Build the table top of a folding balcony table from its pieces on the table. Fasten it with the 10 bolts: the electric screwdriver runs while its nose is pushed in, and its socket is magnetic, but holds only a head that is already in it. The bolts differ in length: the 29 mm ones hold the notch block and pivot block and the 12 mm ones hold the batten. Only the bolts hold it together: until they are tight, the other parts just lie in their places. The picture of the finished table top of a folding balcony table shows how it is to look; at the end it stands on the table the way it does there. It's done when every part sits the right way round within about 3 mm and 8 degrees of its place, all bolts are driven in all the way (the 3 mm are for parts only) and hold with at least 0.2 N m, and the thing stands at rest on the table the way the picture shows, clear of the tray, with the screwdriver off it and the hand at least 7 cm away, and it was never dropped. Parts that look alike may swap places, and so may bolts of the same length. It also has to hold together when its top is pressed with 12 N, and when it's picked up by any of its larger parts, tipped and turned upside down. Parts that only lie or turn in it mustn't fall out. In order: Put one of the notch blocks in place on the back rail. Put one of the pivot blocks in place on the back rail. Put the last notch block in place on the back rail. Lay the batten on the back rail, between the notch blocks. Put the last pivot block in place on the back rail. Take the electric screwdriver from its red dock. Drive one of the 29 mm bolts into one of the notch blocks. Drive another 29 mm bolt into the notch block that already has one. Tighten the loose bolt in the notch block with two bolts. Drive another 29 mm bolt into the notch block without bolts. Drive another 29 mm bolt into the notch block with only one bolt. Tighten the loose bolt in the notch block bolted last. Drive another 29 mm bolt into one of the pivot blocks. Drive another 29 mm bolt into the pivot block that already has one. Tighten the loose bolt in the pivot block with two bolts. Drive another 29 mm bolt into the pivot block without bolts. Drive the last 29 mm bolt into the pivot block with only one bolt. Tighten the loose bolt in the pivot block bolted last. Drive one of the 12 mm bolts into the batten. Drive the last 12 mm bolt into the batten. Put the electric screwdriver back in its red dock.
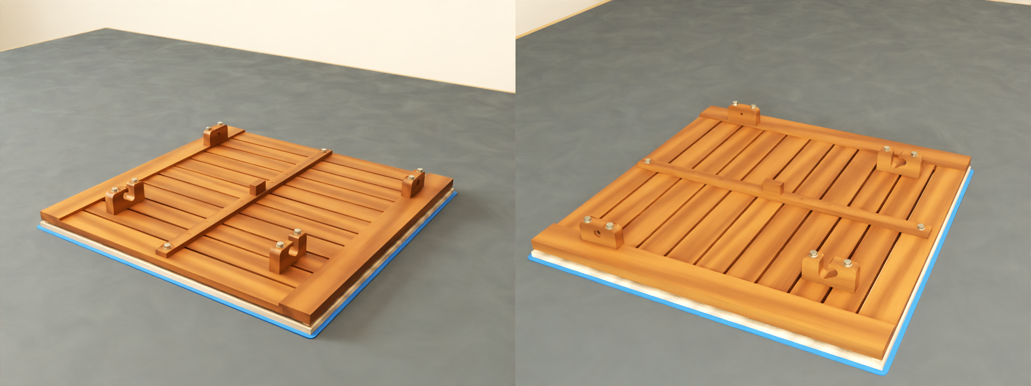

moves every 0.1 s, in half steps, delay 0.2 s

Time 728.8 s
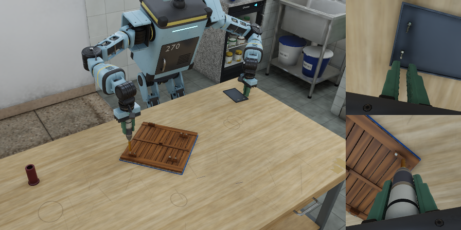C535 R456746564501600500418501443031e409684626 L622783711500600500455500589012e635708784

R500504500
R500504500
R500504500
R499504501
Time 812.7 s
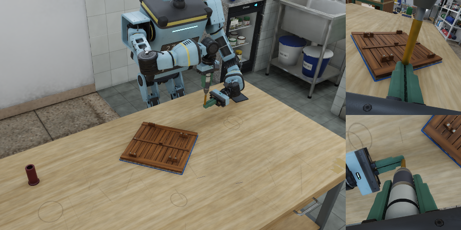C535 R550724637501600498418499443031e477682615 L549756636421516441441500580001e602747745

L500498500500500500511
hold
R500500500
L503504503
L509502508
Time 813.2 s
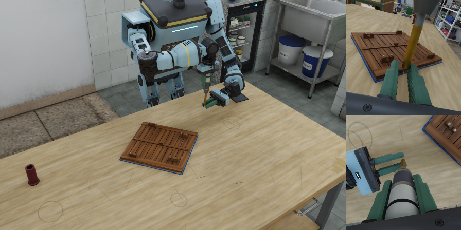C535 R550725637501600499418500443031e476683615 L549755636421516441441500580015e602747745

L520500514
L534492523
R499498499 L548478532
R499496496 L556462541
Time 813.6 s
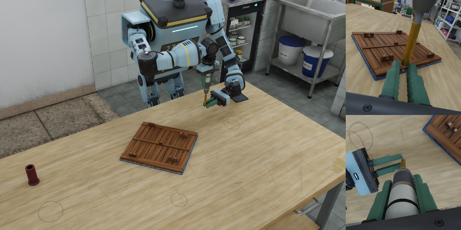C535 R550725637502600499418501443031e476683615 L552755638421516441441500580012e604746748

R494496487e489490497 L558450547
R485500468 L559440551
R475508445 L558438550
R466520423 L556444544
